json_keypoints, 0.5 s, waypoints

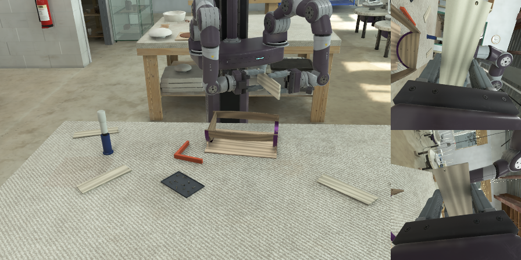R 338 -1 290, 0 100 0, 0 0 100, 61. L 404 22 290, 1 -100 0, 0 0 100, 61. Base. Camera 1742 -591 841, -87 18 -46, 23 97 -4
{"right": {"points": [337.6, -121.1, 289.5, 337.6, -1.0, 249.6, 337.5, -1.3, 330.3]}, "left": {"points": [402.9, 141.6, 289.9, 403.5, 21.7, 330.5, 403.7, 21.5, 249.8]}, "base": [0.0, 0.0, 0.000]}

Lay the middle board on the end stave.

{"right": {"points": [337.5, -121.3, 289.6, 337.4, -1.1, 254.7, 337.4, -1.5, 325.6]}, "left": {"points": [403.0, 142.0, 290.3, 403.8, 21.9, 339.0, 403.7, 22.1, 241.3]}, "base": [0.1, 0.0, 0.001]}
